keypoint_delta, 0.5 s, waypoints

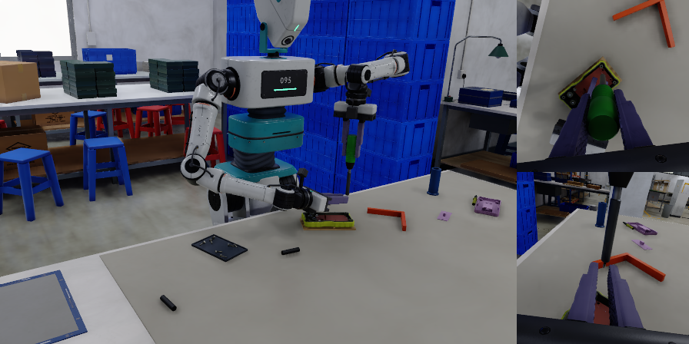R 301 546 1426, 81 20 55, 56 0 -83, 14. L 319 386 1436, 0 100 0, 89 0 -46, 32. Base. Camera 1401, 1 31 95, 100 -3 0

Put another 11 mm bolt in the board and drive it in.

R438478426414578528425577552 L499533501472499514529499485 B500500500
